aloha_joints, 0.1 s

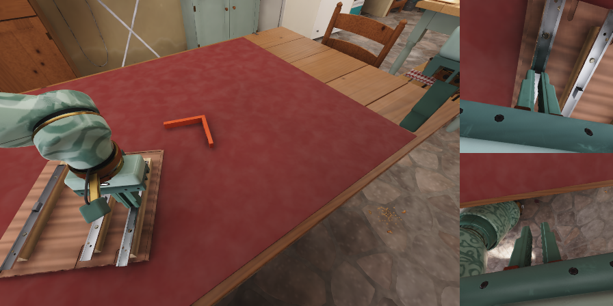R joints 133 68 -82 124 -118 142 -24, 400 -299 1016, 0 0 -100, 50 -87 0, 14. L joints 132 40 -123 127 -106 77 -123, 434 166 818, 0 -1 -100, 3 100 -1, 7. Torso joints 171. Base. Head -8 50. Camera 220 -10 1198, 64 -9 -77, -13 -99 0
[2.299, 0.697, -2.144, 2.218, -1.844, 1.349, -2.152, 0.06, 2.316, 1.190, -1.436, 2.165, -2.066, 2.477, -0.417, 0.13, 0.171, 0.000, 0.000, 0.000, -0.133, 0.874]

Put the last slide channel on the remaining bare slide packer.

[2.249, 0.702, -2.128, 2.204, -1.877, 1.359, -2.156, 0.00, 2.294, 1.192, -1.450, 2.168, -2.060, 2.445, -0.400, 0.13, 0.180, 0.000, 0.000, 0.000, -0.131, 0.874]
